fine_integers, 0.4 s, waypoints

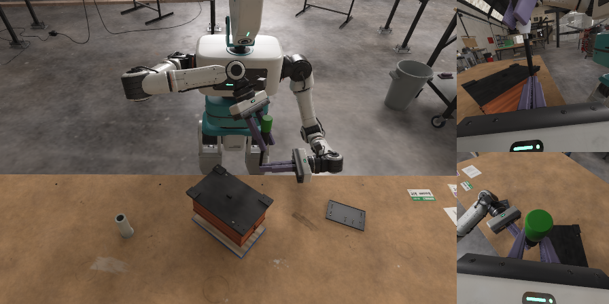R 415 85 1101, 49 43 -76, 66 -75 0, 30. L 405 85 967, -1 -99 -12, -100 0 0, 2. Base. Camera 1087 -64 1767, -69 2 -72, 1 100 2
41547,8502,110102,-25560,-9671,-9520,2951,40490,8541,96714,12920,-12947,11462,151,0,0,0

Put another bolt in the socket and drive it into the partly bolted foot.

41532,8468,109652,-25590,-9689,-9524,48,40452,8517,97041,12861,-12789,11474,0,0,-12,-4
